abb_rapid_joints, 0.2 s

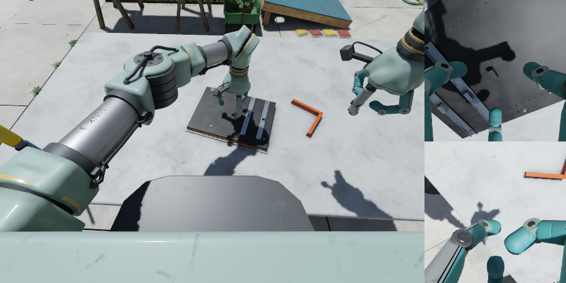R joints 134 65 -126 121 -105 102 -98, 386 -345 1028, 0 1 -100, 44 -90 0, 10, tips 0 0 147, 17 10 108, -17 10 109. L joints 81 -11 -93 42 -125 99 93, 579 -84 833, -1 1 -100, 33 95 0, 76, tips 0 46 146, 40 -23 147, -40 -23 146. Torso joints 347. Base. Head 0 59. Camera 94 -4 1367, 52 0 -85, 0 -100 0
T_ROB_R: MoveAbsJ [133.7,65.0,-125.9,121.4,-105.3,102.2,-97.9], vmax, fine, tool0;
T_ROB_R: g_MoveTo 10.2;
T_ROB_R: Set_thumb [0.0,-0.3,146.5];
T_ROB_R: Set_index [16.9,10.0,107.9];
T_ROB_R: Set_middle [-16.5,10.0,108.8];
T_ROB_L: MoveAbsJ [80.7,-10.8,-93.3,41.5,-125.2,99.0,93.4], vmax, fine, tool0;
T_ROB_L: g_MoveTo 76.0;
T_ROB_L: Set_thumb [0.0,46.0,146.3];
T_ROB_L: Set_index [40.1,-23.2,146.6];
T_ROB_L: Set_middle [-39.5,-22.9,146.4];
Set_torso [347.5];
Set_base [0.0,0.0,0.0];
Set_head [0.0,58.5];

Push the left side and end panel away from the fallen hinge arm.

T_ROB_R: MoveAbsJ [134.0,65.3,-126.1,121.5,-105.4,102.9,-97.9], vmax, fine, tool0;
T_ROB_R: g_MoveTo 10.5;
T_ROB_R: Set_index [17.0,10.0,107.8];
T_ROB_R: Set_middle [-16.5,9.9,108.7];
T_ROB_L: MoveAbsJ [78.6,-12.4,-93.6,38.0,-125.7,96.8,93.0], vmax, fine, tool0;
T_ROB_L: g_MoveTo 76.3;
T_ROB_L: Set_thumb [0.0,46.1,146.8];
T_ROB_L: Set_index [40.4,-23.1,146.3];
T_ROB_L: Set_middle [-39.6,-23.0,146.3];
Set_base [0.0,0.1,0.0];
